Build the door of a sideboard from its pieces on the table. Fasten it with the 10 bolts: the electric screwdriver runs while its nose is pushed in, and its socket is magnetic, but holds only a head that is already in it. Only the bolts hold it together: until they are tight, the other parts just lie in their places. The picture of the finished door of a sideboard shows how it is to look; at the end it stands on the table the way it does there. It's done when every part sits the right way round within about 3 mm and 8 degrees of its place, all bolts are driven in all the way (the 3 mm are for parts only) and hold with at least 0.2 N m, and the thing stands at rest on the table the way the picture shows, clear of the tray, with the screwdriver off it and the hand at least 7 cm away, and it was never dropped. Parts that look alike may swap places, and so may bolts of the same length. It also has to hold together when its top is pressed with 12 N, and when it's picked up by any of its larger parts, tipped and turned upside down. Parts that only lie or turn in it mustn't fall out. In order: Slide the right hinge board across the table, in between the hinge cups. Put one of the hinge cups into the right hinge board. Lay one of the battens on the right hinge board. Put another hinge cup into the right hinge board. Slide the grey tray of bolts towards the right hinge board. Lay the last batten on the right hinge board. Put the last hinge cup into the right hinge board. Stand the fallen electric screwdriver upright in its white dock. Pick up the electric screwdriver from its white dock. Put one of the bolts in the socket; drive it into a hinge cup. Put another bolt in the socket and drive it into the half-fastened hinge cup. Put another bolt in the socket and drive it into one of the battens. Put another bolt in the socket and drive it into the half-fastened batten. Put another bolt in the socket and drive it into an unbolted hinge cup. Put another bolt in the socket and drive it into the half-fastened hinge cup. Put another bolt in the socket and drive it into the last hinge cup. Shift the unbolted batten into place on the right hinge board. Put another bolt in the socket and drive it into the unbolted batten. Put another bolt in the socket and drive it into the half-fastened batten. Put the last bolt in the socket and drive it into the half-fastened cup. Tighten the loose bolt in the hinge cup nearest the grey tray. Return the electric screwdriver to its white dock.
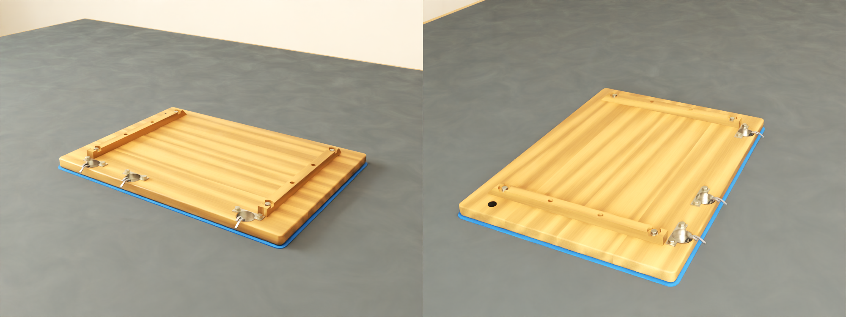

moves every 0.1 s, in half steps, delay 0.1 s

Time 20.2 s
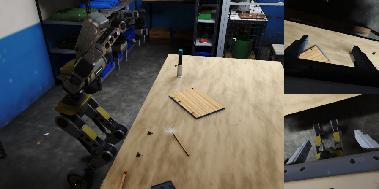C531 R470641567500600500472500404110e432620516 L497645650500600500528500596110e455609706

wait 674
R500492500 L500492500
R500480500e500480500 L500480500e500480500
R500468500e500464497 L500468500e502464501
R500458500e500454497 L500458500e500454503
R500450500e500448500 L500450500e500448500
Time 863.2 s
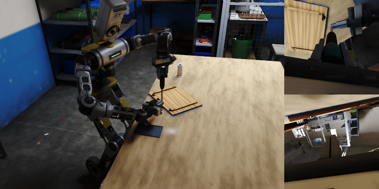C531 R527706569559514579420500560002e426675520 L527664569500600501409500459036e537624638

L502502501500474500500
L502502501500464500500
L499500502501460498500
L499500502501460498500
L497500500500462500500
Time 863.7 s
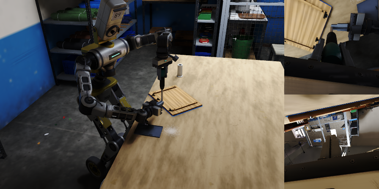C531 R527706569559514579420500560002e427675520 L527665569500600501424500435036e537624638

L500500500502462501500
L500498497502462501500
L501500498500462500500
L502500501500464500500
L503500503500464500500
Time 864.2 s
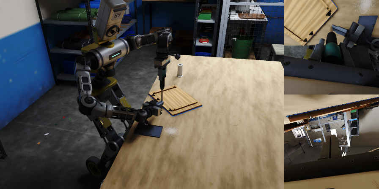C531 R527706569559514579420500560002e426675520 L527665568500600501452500412036e537624638

L503500503500462500500
L502500504500462500500
L499500504500462500500
L497500503501462498500
L496500502501462498500
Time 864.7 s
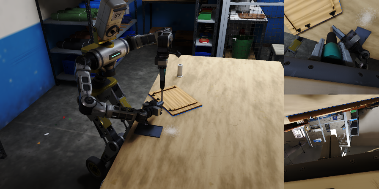C531 R527706569559514579420500560001e427675520 L527665569499600500487500401036e538624639

L497500500502462501500
L498500499502462501500
L498500499502462501500
L500500500500462500500
R500498500 L500500500500462500500
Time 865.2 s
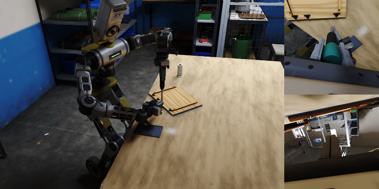C531 R527706569559514579420500560001e427674520 L527665569500600500523500403036e537623639

L500500503500464500500
L499502502500486500500
L500502500500516500500
L500500500502514501500
L499500502500490500500
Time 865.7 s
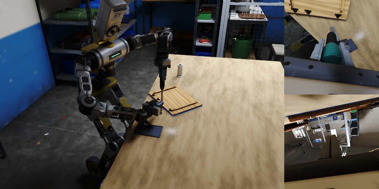C531 R527706569559514579420500560002e426674520 L527665569499600500534500406036e537623639

L499502502500488500500
L500500500502504501500
L500500500502510501500
hold
hold
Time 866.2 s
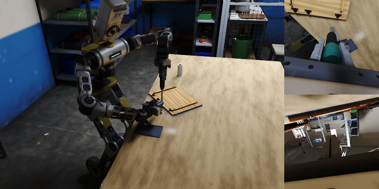C531 R527706569559514579420500560002e426674520 L527665569499600500536500407036e537624639

hold
Le506632457
hold
hold
hold
hold
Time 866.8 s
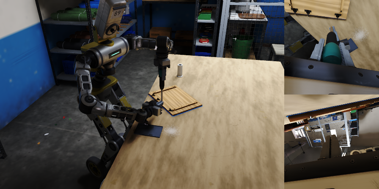C531 R527707569559514579420500560002e427673520 L527665569499600500535500406036e538640634

hold
hold
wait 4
R500500500500500500514
R500500500500500500508
hold
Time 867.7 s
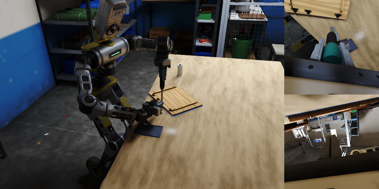C531 R527706569559514579420500560016e427673520 L527665569499600500535501406036e538640634

hold
R500500500500500500497 L500498500
hold
hold
R500498500501500498504 L499498502
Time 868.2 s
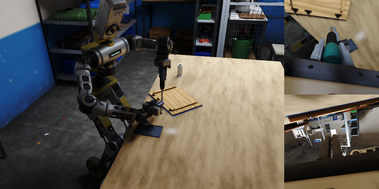C531 R527706569559514579420500560005e427673520 L527665569499600500535501406036e538640634

L499494502e503486505
L500490500
R500500500499500502500 L502486501e500478506
R498502499 L502484501
R495498490493500502500 L508478507e504474511
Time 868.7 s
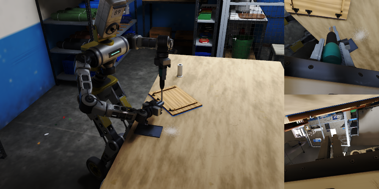C531 R527706569559514579420500560008e427673521 L527664569499600500535501406036e539637635

R492498482483498504500 L512478513e508468521
R488500468473496506500 L524488521e513472530
R484500457464494508500 L537496525e517480536
R481498449454492510508 L553500525e517478539
R476500439447490512500 L565504525e515476540
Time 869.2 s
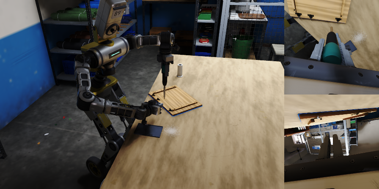C531 R525706563556531577418508557008e426664517 L532661574499600500535501406036e541630641

R474502432444486515500 L577508522e511476536
R476504431444484518500 L585512519500502500500
R476508431446482519506 L590512518
R473510431446480519500 L590514518
R471510430447478520500 L589514517
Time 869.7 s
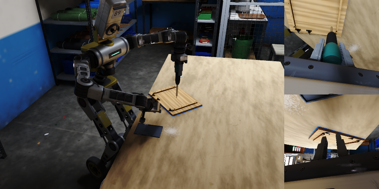C531 R518707542538576553409522534022e428642515 L556664580498600500534501406036e544628649

R471510427450478523500 L588516518498502499500
R471514427452478524508 L582520516e498504493
R473516431455476524500e538466517 L569522513
R476518439460476524500 L550524509
R480520447466480521500 L534526506
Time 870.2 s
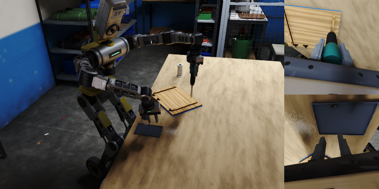C531 R511711524515597521401513507030e435633518 L576669585498600500534500406036e544630647

R485522460474486517500 L520524502
R490524475482490511500 L507520501
R495522488492494506500e510514501 L500512500
R498516496497498503500 L500506500
R498508499e498514496
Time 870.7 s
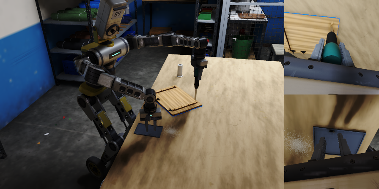C531 R508716515500600501400500493030e441633520 L581675586499600500534500406036e544633646

R499504502
hold
hold
hold
hold
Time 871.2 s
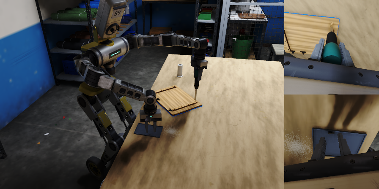C531 R507718515500600501400500493030e441635520 L582676586499600500534500406036e544633646

hold
hold
hold
hold
hold
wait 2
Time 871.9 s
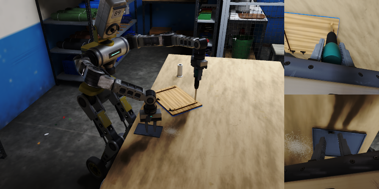C531 R507718515500600501400500493030e441635520 L582676586499600500534500406036e544633646

hold
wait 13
R500502500
R500508500498502499500 L502500501
R500514500498504499491 L502502501
R500520500500504500500 L503504503
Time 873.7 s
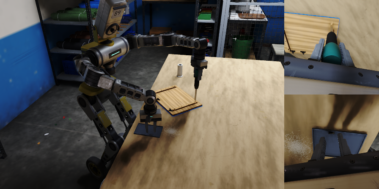C531 R507718515500600500400500494030e441635520 L582676586499600500534500406036e544633646

R501522498500504500500 L502506501
R500518500 L502504501
R500512500 L500502500
R500510500
hold
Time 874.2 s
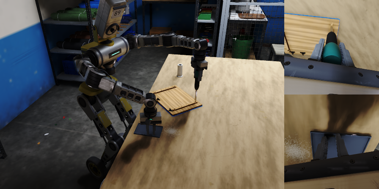C531 R508722515500600500400500497022e442638520 L582677586499600500534500406036e545634647

R500510500500500500487
hold
L502498501
hold
R500510500501500498492
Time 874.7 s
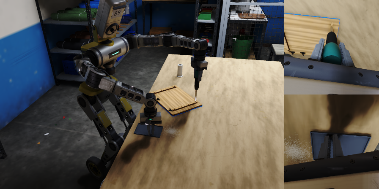C531 R508722515500600499400500497008e442638520 L582678587499600500534500406036e545634647

hold
L500500497
L498500499
L497500497
hold
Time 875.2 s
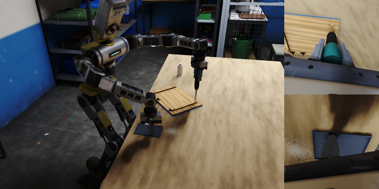C531 R508722514501600499400501497000e442637520 L582678587499600500534500406036e545634647

hold
L503500497
hold
hold
L501502498
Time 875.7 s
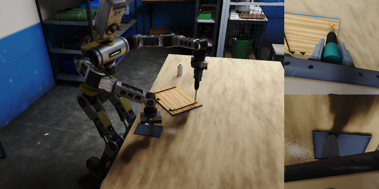C531 R508722514501600499400501497000e442637520 L582678586499600500534500406036e545634647

hold
L500502500
hold
hold
hold
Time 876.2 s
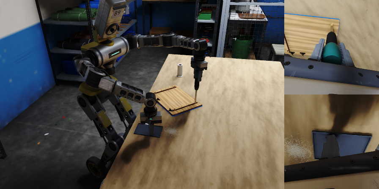C531 R508722514501600499400501497000e442637520 L582678586499600499534500406036e545634647

L501498498502500501500
hold
hold
hold
hold
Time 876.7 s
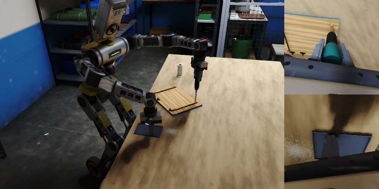C531 R508722514501600499400501497000e442637520 L582678586499600500534500406036e545634646

hold
hold
L500504500
L498510499
L498516499
L500518500
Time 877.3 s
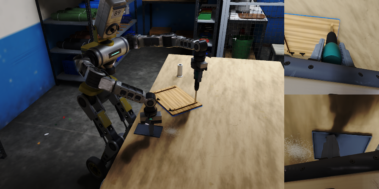C531 R508722514501600499400501497000e442637520 L582679586499600500534500406036e545635647

L500520500
L500520500
hold
L501514498
hold
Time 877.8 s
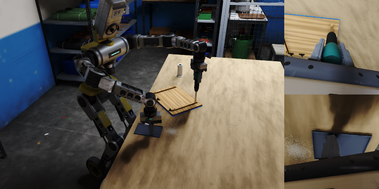C531 R508722515502600499400502497000e442637520 L582681586500600499534500406036e545636647

L500514500
hold
L500512500
hold
L500514497
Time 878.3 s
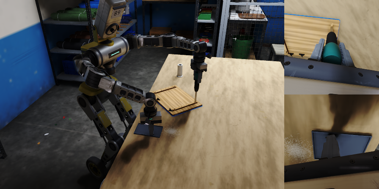C531 R508722515502600499400502497000e442637520 L582681586500600499534500406036e545636647

L501514498
hold
hold
L500512500
hold
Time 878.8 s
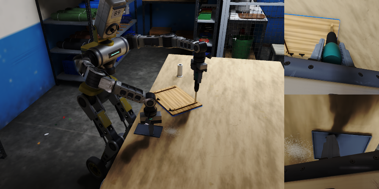C531 R508722515502600499400502497000e442637520 L582681586500600500534500406036e545636647

hold
hold
hold
hold
L500514500
